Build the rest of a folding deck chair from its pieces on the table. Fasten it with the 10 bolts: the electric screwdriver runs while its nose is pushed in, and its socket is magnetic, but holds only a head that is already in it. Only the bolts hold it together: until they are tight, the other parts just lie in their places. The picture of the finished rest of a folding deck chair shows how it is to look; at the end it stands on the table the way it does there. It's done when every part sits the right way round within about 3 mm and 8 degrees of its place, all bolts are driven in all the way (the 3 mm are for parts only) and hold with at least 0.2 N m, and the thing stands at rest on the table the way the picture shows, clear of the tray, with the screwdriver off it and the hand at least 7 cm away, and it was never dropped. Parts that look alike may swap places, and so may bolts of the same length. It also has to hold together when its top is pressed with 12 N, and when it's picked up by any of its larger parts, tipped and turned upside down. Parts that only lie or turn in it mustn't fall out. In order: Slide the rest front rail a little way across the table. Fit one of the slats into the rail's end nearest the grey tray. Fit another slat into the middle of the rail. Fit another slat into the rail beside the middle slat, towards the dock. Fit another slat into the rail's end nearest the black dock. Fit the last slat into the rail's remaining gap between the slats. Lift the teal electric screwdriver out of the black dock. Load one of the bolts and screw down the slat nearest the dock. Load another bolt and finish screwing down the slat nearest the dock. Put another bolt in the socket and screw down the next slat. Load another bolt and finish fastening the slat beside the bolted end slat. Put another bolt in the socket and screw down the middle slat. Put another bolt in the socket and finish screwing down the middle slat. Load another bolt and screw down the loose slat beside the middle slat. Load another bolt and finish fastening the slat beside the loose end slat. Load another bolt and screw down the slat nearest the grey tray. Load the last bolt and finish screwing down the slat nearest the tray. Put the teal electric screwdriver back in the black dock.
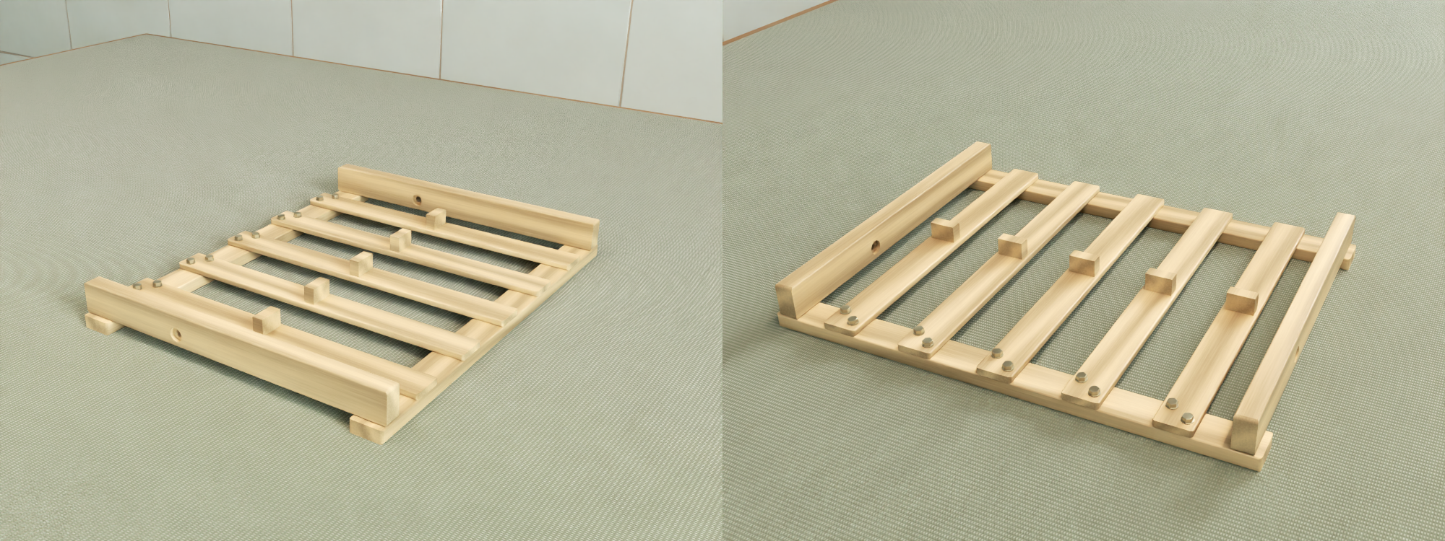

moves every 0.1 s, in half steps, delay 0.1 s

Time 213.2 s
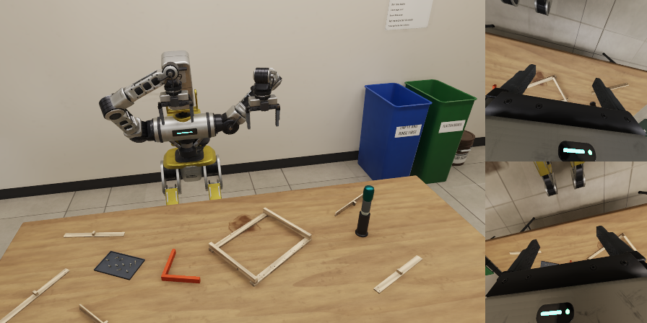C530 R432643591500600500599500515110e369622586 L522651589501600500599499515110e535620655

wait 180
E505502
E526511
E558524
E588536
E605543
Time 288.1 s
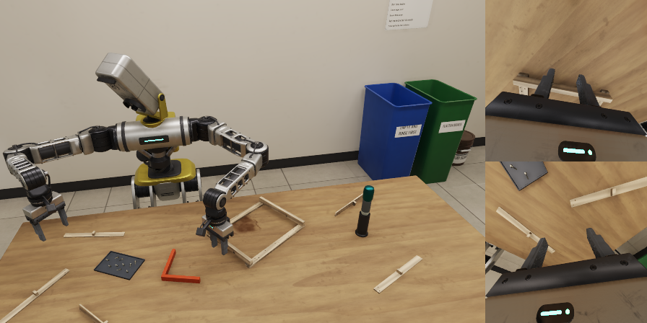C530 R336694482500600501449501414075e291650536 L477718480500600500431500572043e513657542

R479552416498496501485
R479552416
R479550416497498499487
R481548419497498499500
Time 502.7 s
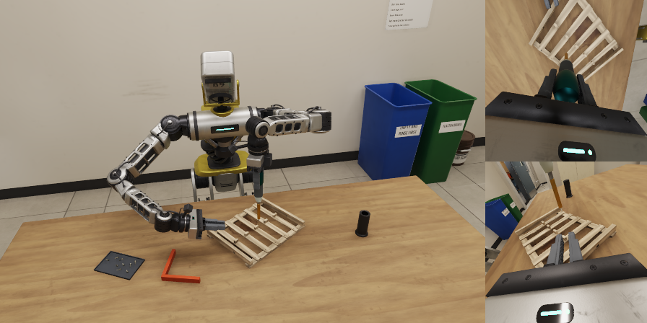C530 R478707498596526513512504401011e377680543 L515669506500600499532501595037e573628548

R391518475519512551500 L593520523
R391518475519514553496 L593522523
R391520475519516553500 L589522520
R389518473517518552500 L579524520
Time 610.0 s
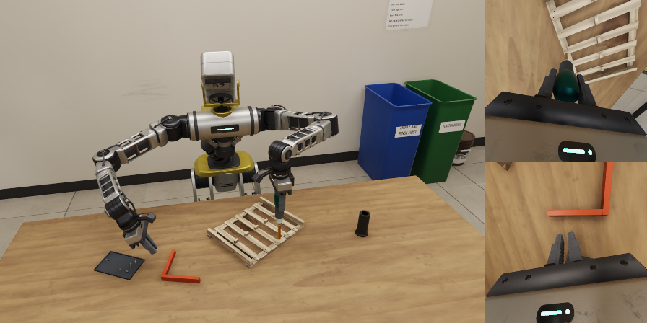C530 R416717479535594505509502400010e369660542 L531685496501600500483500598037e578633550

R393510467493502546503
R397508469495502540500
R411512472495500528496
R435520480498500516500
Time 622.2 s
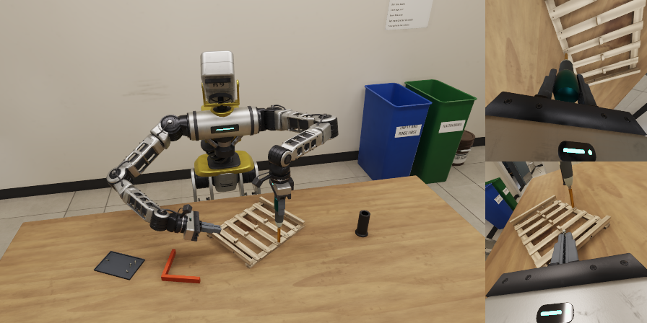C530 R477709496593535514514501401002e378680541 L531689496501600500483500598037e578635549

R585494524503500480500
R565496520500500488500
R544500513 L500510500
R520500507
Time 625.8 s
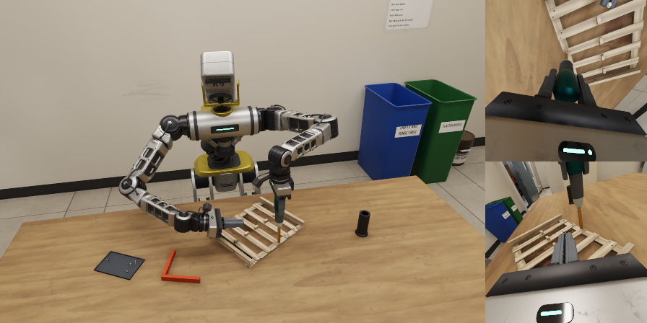C530 R498708502597518514514500401002e389690540 L531690496501600500483500598037e578635549

L500502500
L496500506494500498500
L488502518486500492500
L479504527478500483500e506480510
L473508535473500479500
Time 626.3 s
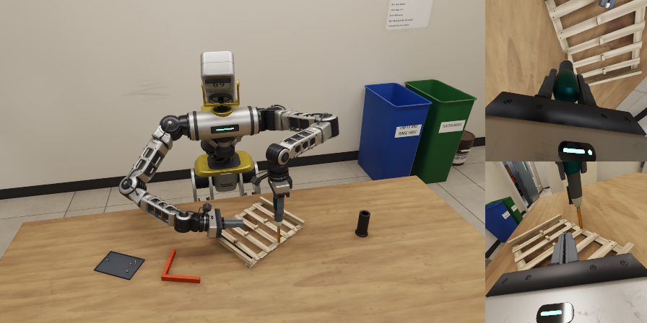C530 R498708502597518514514500401002e389690540 L529689498504600496483505598037e579634550

L471512537469500477500
L473516537469500477500
L477512531474500481500
L483502522482502488500
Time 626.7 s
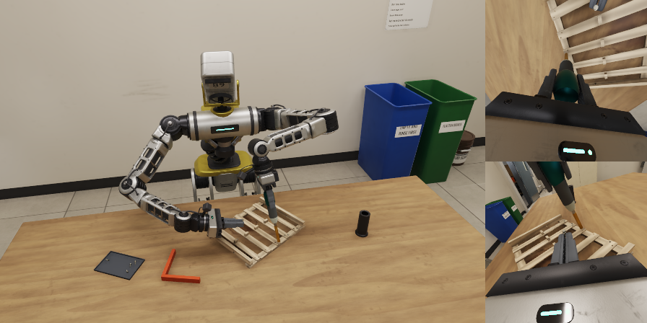C530 R498708502597518514514500401002e389690540 L523691506521594473485530594037e577629550

L490488512490500494500
R500500500 L496470504496498500500
L498454496502492506500
L498434486510482516500
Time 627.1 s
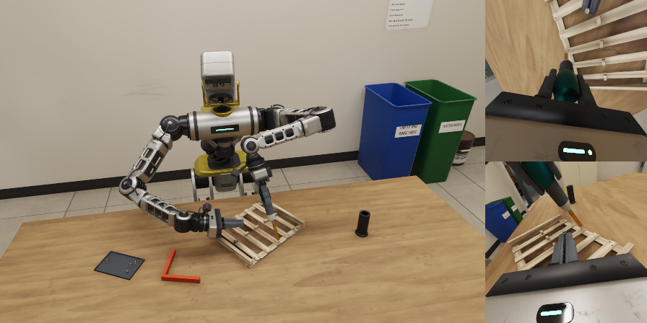C530 R498708502597518514514500401002e389690540 L521689509526590465487539591037e574627549

L495418478513474522500e498472512
Re498494496 L491410478515468524500
L481414479515468524500
L470430481517468522500
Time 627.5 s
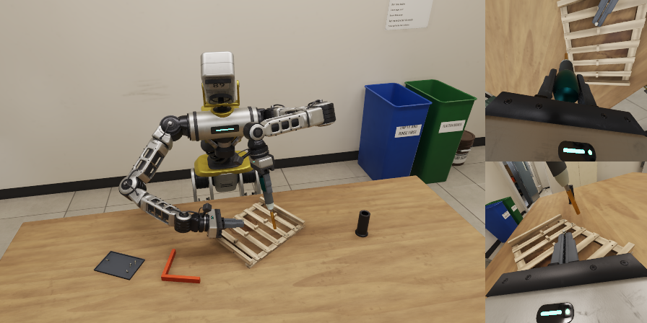C530 R498708502597518514514500401002e389690539 L520675505519595476469529591037e574621551

L458450483519468521500
L444470486520468519500
L434486494516474514500
L430496502508484508500
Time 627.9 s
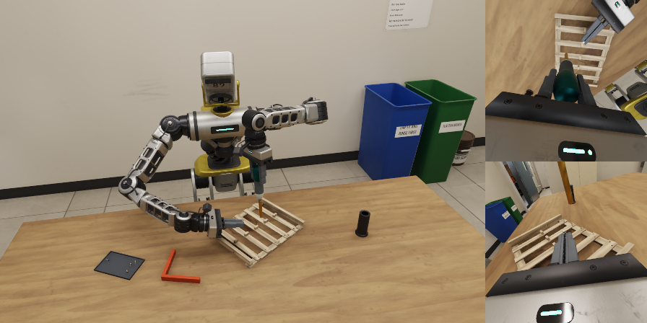C530 R498708502597518514514500401002e389689539 L513661502505600494444508582037e565619547

L442504510
L468512515
L490514514500500500500
L500506508
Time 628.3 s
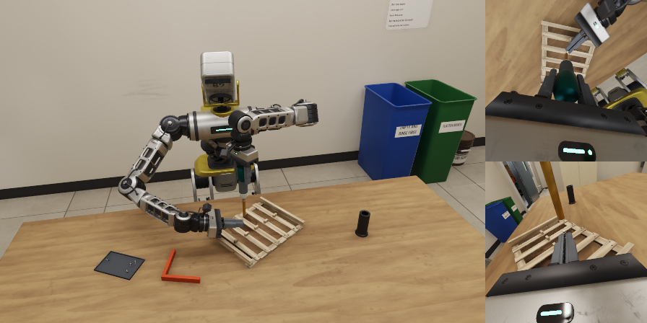C530 R498708502597518514514500401002e389689539 L499662503501600500436501577037e558619544

hold
hold
L500498500
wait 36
L498504496
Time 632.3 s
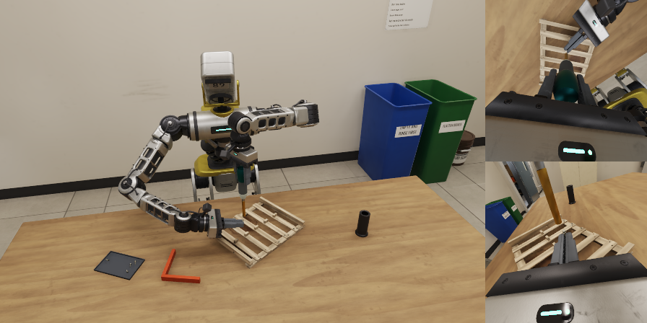C530 R498708502597518514514500401002e389689539 L499663504500600500436500577037e558619544

L494512490500502500500
L492514490
L496508496
R500498500 L500504500
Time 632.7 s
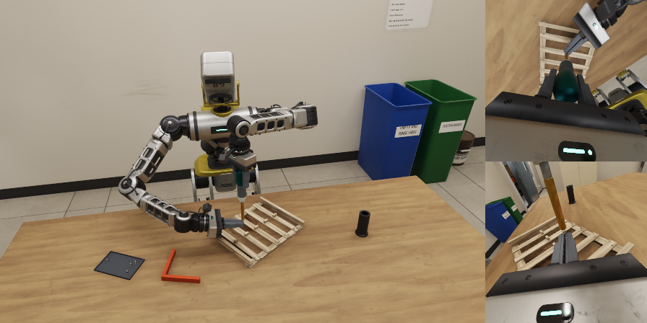C530 R498708502597518514514500401002e389689539 L498665502501600500436500577037e557621543

L502502502
L500502502500496500500
L500502500500490500500
L500502500500486502500
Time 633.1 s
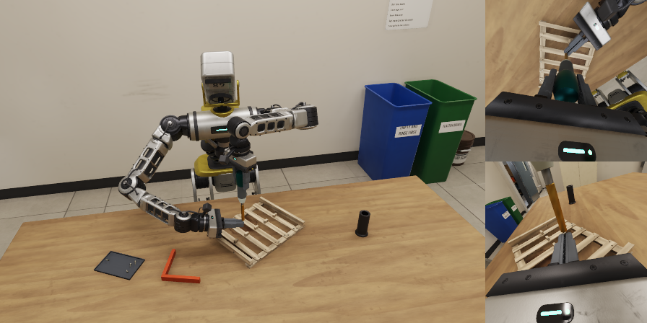C530 R498708502597518514514500401002e389689539 L498666503501600500435500576037e557621543

L500502502500480502500
L498502502500478500500
L498500502500478500500
L498498500500478500500
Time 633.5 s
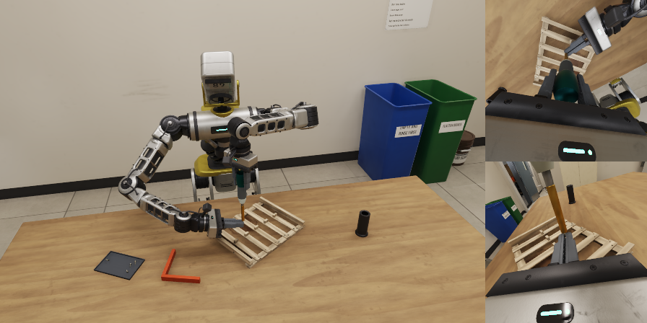C530 R498708502597519514514500401002e389689539 L498667503500600500424500565037e557621543

L500498500500476502500
L500500500500482502500
hold
hold
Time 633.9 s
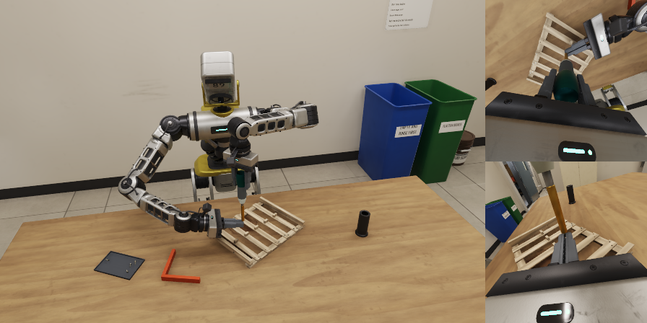C530 R498708502597519514514500401002e389689539 L498667503500600500416500554037e557620543

hold
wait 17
R500500500500500500514
R500500500500500500509
R498500500 L502498500
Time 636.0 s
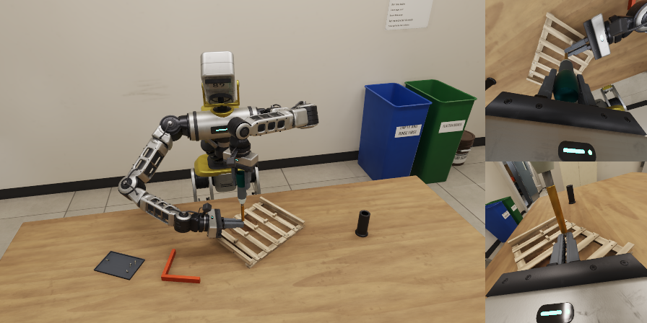C530 R498708502597519514514500401015e389689539 L498667503500600500416500554037e557620543

R484498500 L512490502
R466496495 L524488503
R442496488502500502500 L546500495
R420496482504500506500 L566520486
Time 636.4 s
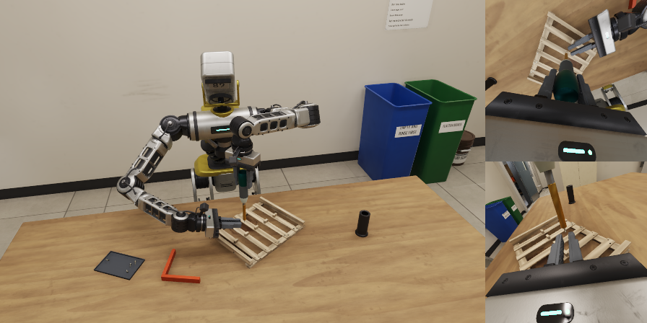C530 R495707502597519514514500401011e386688540 L500666503499600500416500554037e560620544

R405502473511504520500 L579534480e548518515
R399512469521508537500 L583536478
R395520465529514549500 L577536480
R393522463530518557500 L564536484
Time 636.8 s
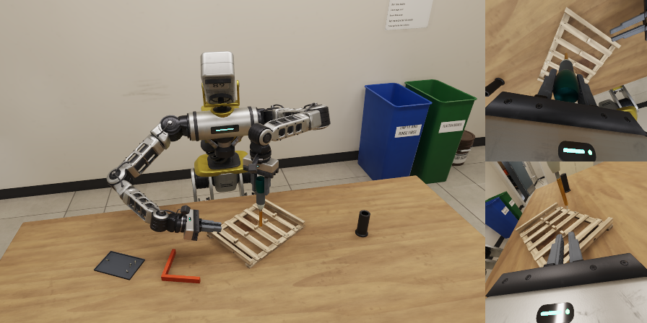C530 R475708496594532513510510401011e376680543 L517672499500600500416500554037e570624547

R389522463530522561500 L544536489
R387522463528526561503 L524536495
R387520461524530559500 L508534498
R387518461520532559496e496454492 L502530500
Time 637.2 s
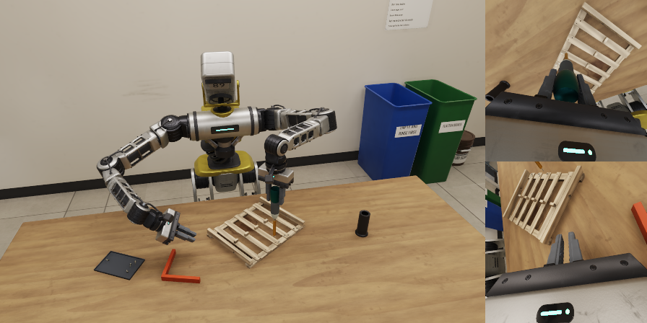C530 R451713488574567510484532406014e371667542 L527681496500600500416500554037e576629549

R389516463516536558500 L500516500
R389516463514538558500 L500504500
R387516463510540558500
R387514461504542556500
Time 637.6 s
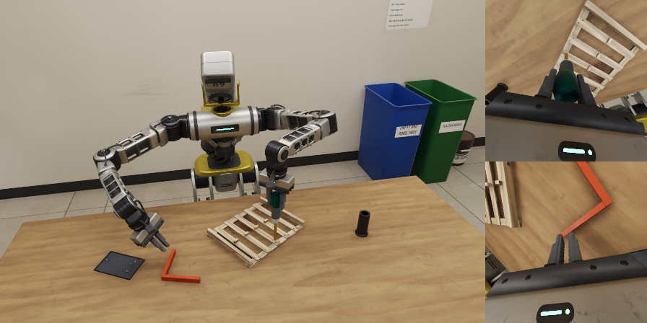C530 R426716480541591506447529420009e370658541 L527685496500600500416500554037e577631549

R389512461501538550500
R395512463499532542500
R419518472497520528500
R447526481498510514500
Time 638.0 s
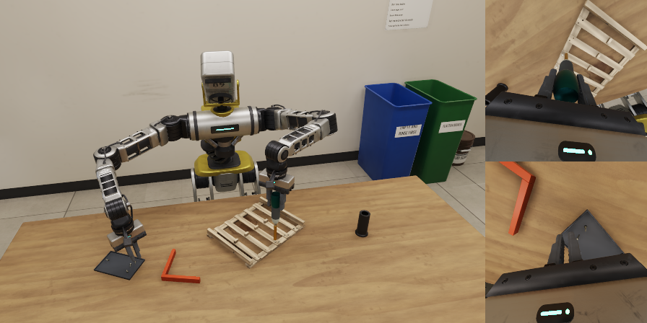C530 R404718473510600501422508438009e372655538 L527685496500600500416500554037e577631549

R472532489
R492532496
R500522500
hold
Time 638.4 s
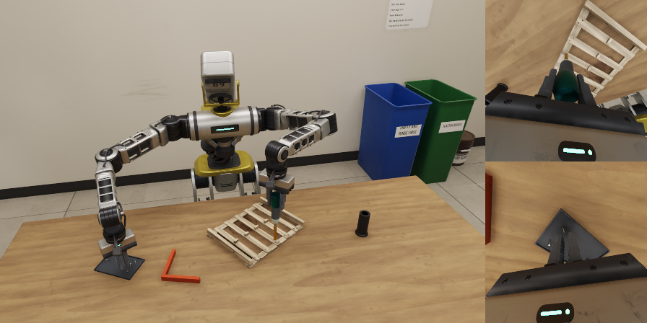C530 R394724469500600500417500444009e374657537 L527685496500600500416500554037e577631549

hold
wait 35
L502498500
L502500498
L502502498
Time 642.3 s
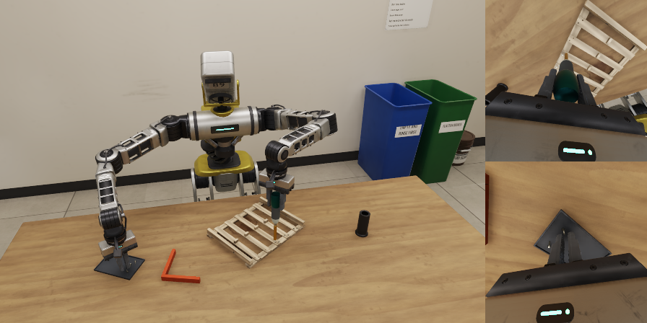C530 R394726469500600500417500444009e374657537 L527685496500600500416500554037e577631549

L500502500
L500502500
L500502500
hold
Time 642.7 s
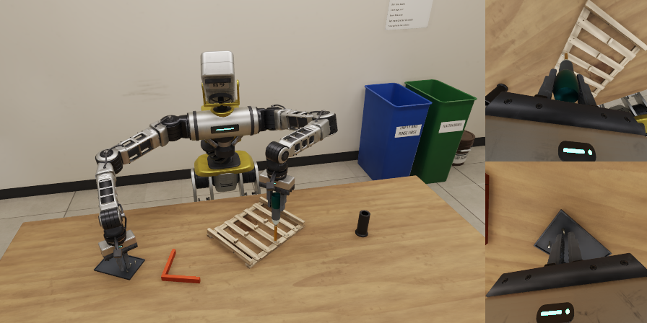C530 R394726469500600500417500444009e374657537 L528686496500600500416500554037e577631549

hold
L500498500500500498500
hold
hold
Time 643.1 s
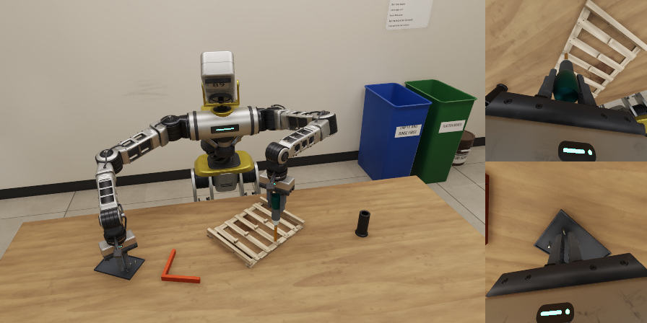C530 R394726469500600500417500444009e374657537 L527687496500600500416500554037e577632549

hold
hold
hold
hold
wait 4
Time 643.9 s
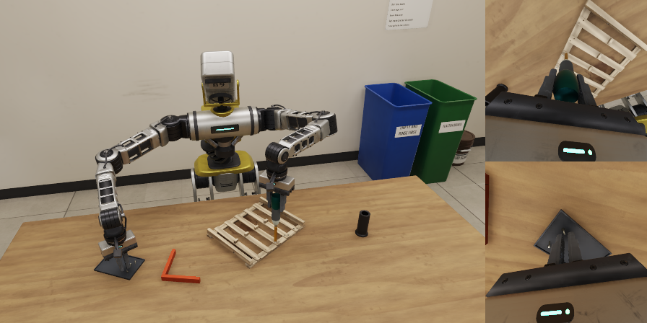C530 R394726469500600500417500444009e374657537 L527687496500600500416500554037e577632549

hold
hold
hold
hold
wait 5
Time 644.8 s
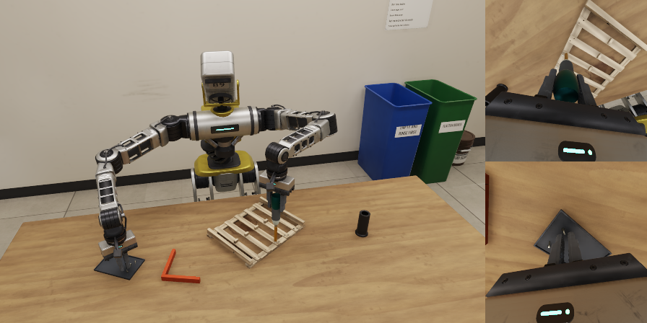C530 R394726469500600500417500444009e374657537 L528687496500600500416500554037e577632549

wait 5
R500504500
R500512500 L500504500
R502518500 L498508500
R502514500 L500512500
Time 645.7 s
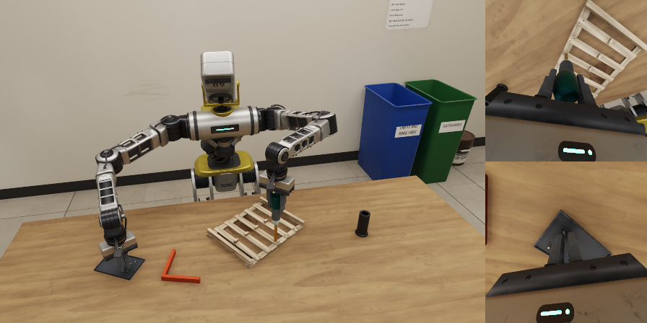C530 R394727469500600500417500444009e374658537 L527687496500600500416500554037e577632549

R500508500500500500503 L500512500
R500502498500500500503 L502514500
R500502498500500502497
hold
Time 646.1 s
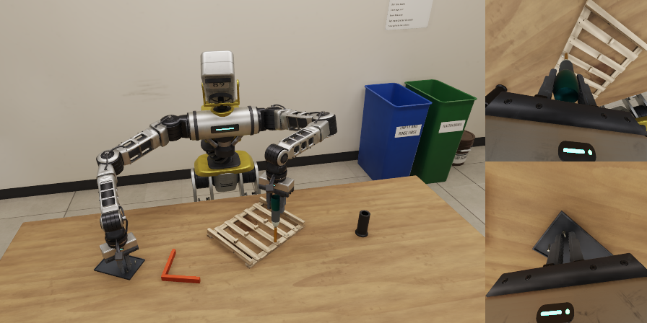C530 R394729469500600500417500444012e374659537 L527688496500600500416500554037e576632549

R500502500500500500495 L502510500
hold
R500502500
hold
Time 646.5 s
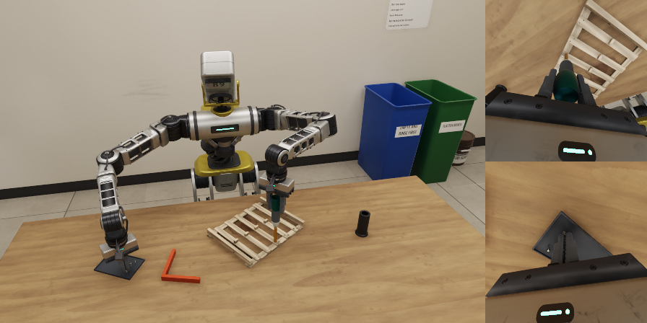C530 R394729469500600500417500444002e374659537 L527689496500600500416500554037e577633549

hold
hold
L502510500
hold
